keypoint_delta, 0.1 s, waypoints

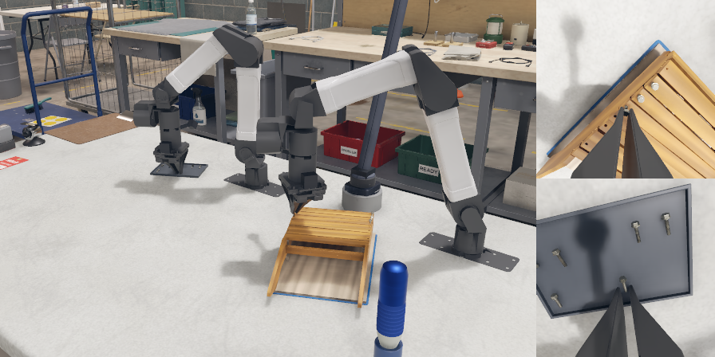R -270 603 1534, -1 100 -1, 98 1 -21, 9. L 48 533 1118, -1 100 -1, 95 1 30, 6. Camera 618, -1 38 92, 100 2 0

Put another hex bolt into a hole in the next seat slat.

R501499500503500498494501500 L501500500497500499505500502
